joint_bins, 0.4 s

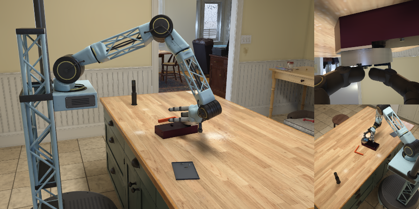R joints 15 63 -19 92 71 91 118, 701 -81 850, 7 91 -41, -98 13 13, 5, tips 0 -15 158, 30 122 159, 0 14 160, -30 121 160. Torso joints 507. Camera -14 -1526 1362, 32 91 -26, 94 -33 0

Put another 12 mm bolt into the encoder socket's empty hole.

126 123 126 130 128 130 130 10 128 128 128 128 129 127 128 128 128 128 129 127 128
